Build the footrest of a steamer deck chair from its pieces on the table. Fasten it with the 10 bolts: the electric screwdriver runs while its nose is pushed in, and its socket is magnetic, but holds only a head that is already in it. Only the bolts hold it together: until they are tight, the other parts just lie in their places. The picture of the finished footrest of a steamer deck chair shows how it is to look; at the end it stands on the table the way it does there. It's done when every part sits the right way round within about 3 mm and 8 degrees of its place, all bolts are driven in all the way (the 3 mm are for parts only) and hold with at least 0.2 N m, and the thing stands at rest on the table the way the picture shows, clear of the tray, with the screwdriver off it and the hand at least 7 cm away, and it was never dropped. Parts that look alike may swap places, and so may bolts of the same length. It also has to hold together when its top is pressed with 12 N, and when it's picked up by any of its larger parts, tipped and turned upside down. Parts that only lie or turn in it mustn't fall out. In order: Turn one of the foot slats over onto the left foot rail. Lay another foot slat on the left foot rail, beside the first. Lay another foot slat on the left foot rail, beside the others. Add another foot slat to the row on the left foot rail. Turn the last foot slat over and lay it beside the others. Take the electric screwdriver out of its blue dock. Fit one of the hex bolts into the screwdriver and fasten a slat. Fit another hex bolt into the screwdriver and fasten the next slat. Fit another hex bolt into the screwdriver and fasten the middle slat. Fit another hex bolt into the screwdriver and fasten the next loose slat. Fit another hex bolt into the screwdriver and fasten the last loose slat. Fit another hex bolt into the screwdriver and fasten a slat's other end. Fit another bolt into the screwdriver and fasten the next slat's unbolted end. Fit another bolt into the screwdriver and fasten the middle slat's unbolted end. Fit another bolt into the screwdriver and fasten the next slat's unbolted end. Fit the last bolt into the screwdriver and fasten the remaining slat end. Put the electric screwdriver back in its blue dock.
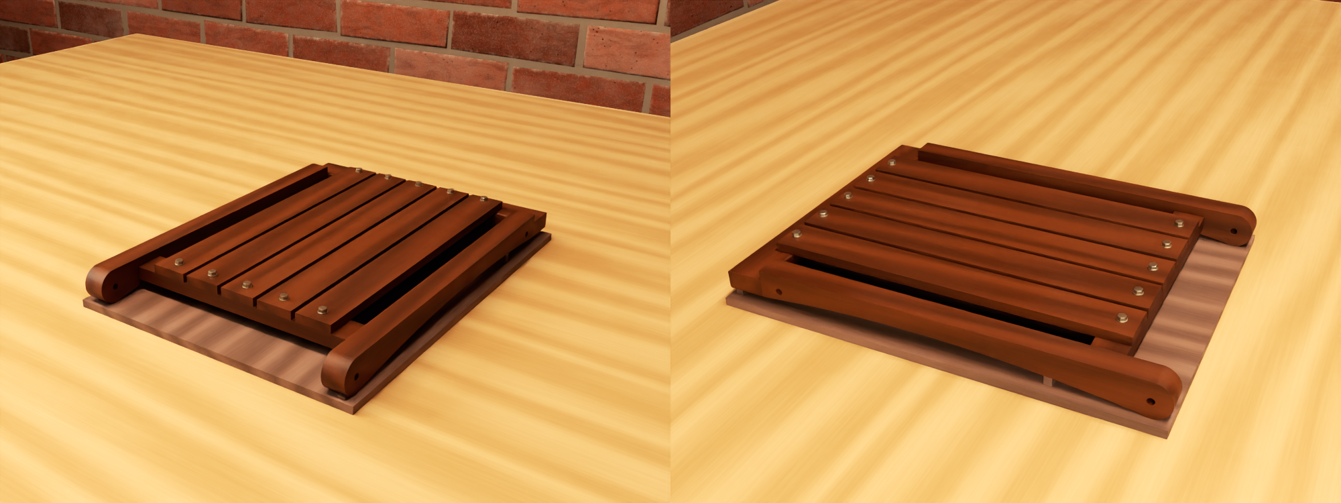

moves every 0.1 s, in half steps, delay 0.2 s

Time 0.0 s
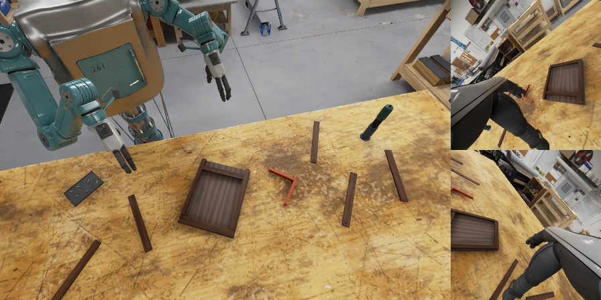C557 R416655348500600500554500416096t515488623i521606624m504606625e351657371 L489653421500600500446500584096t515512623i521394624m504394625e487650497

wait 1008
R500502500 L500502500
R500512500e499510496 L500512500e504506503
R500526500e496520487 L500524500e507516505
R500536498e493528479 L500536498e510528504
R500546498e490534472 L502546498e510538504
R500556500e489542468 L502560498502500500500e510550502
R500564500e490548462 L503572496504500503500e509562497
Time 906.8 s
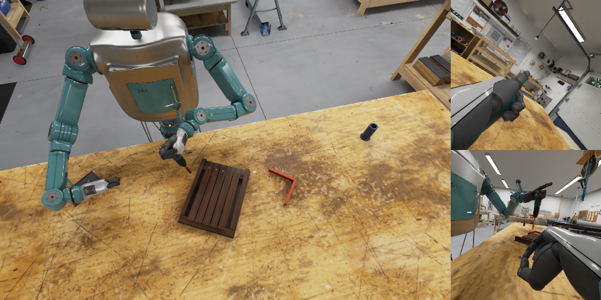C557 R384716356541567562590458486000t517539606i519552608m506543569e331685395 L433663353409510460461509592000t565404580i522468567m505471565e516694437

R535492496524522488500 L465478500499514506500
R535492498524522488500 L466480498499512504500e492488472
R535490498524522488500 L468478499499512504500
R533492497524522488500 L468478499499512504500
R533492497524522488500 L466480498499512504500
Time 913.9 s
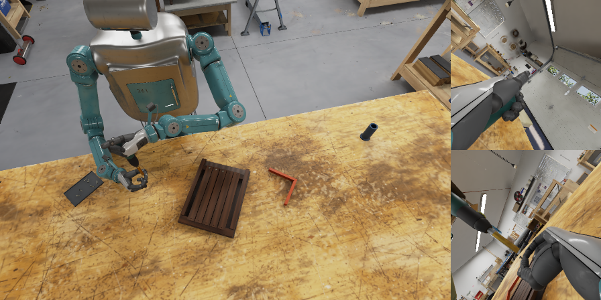C557 R419703354595480524524495403000t517539606i519552608m506543569e335710429 L400646354400490502501507600000t565404580i522468567m505471565e503682414

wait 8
Rt501502499i501498499
R494496499500504500500t501504498i501496498m500501499
R490494498500510500500t501506497i501495497m500500497
R488494498500512500500
R488494498500512500500i501495497m500500497
R492496497500508500500m500500497
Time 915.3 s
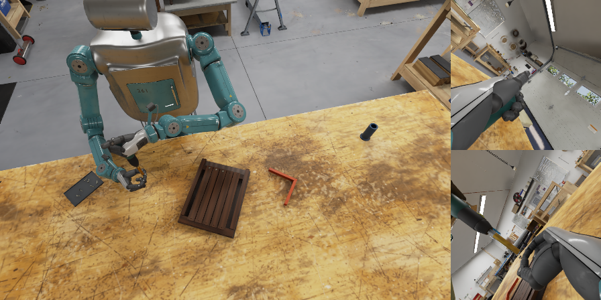C557 R418702353596480520520495402000t518539606i519552608m506544567e334711431 L400646354400490502501507600000t565404580i522468567m505471565e503682414

Rm500501498
R500500500m500501498
hold
hold
hold
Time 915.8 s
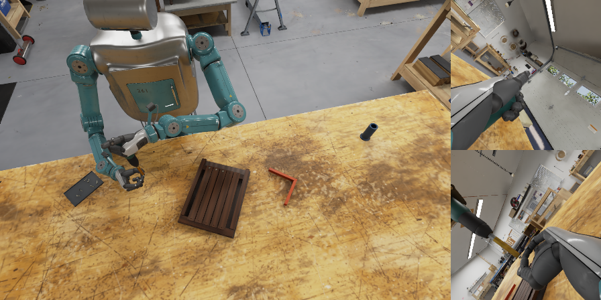C557 R417702353597480516515495401000t518539606i520552608m506545563e334711432 L400646354400490502501507600000t565404580i522468567m505471565e503682414

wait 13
Rt501506497
hold
hold
hold
hold
hold
hold
hold
hold
hold
hold
Rt502506497
hold
hold
hold
hold
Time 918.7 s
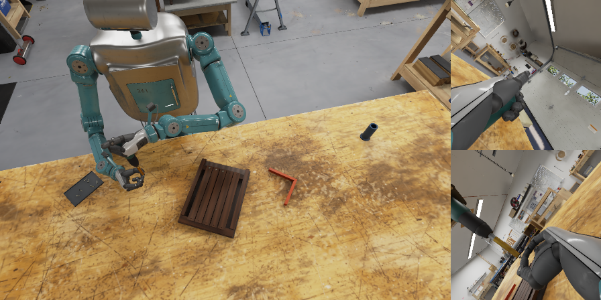C557 R417702353597480516515495401000t519539606i520552608m506545563e334711432 L400646354400490502501507600000t565404580i522468567m505471565e503682414

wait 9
R500500500500498500500
R500500500500492500500
R500500498500486500500
R500498498
R500498500500496500500
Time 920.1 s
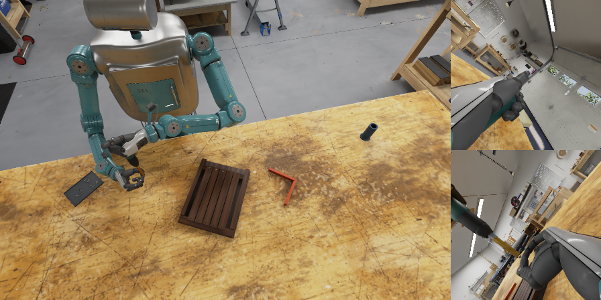C557 R417702353596480519519495402000t519539606i520552608m506545563e333710430 L400646354400490502501507600000t565404580i522468567m505471565e503682414

Ri500495497 L500498502
R500496500
R500496500
R500496500
R500496502
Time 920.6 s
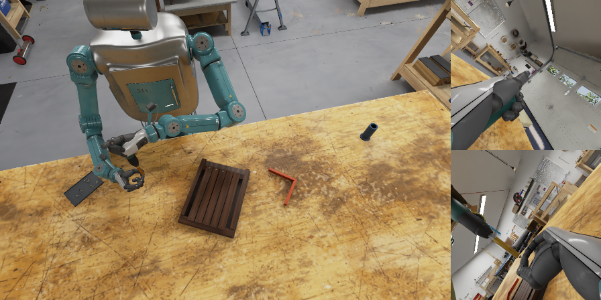C557 R417701353595480523522495403000t519539606i519552608m506545563e333710429 L400646354400490502501507600000t565404580i522468567m505471565e503682414

R500496500
R500496500
hold
hold
hold
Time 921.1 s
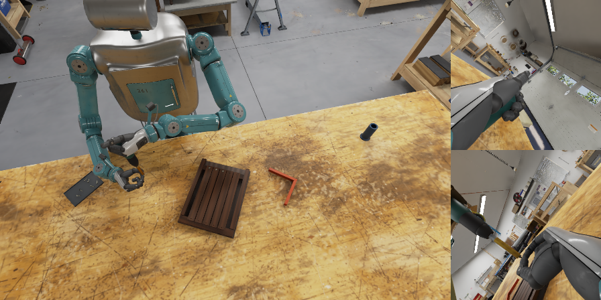C557 R417701353595480523522495403000t519539607i519552608m506545563e333710429 L400646354400491502501507600000t565404580i522468567m505471565e503682414

hold
R500500500500494500500
R502502498500480500500t500506496
hold
R500500500500506502500
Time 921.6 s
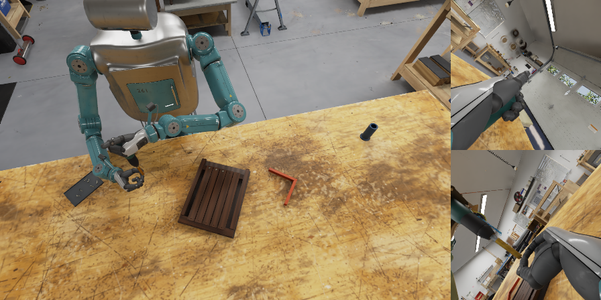C557 R417700353594480529528495404000t519539607i519552608m506545563e333709426 L400646354400491501501506600000t565404580i522468567m505471565e503682414

R499500504500524502500
R497500504500532500500e496516546
R500500502500528498500
hold
R500500500500504500500
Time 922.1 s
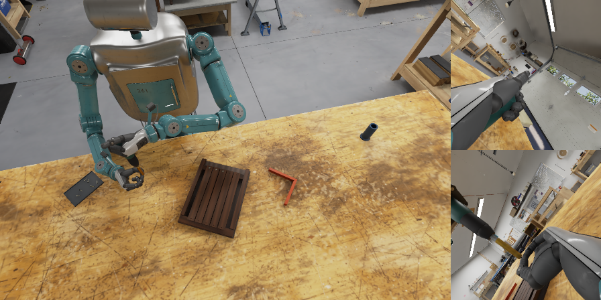C557 R417700353597480513512495401000t519539606i519552608m506545563e333711433 L400646354400490502501507600000t565404580i522468567m505471565e503682414

hold
hold
Rt500505497i501495498
Ri501496498
Rt500504497
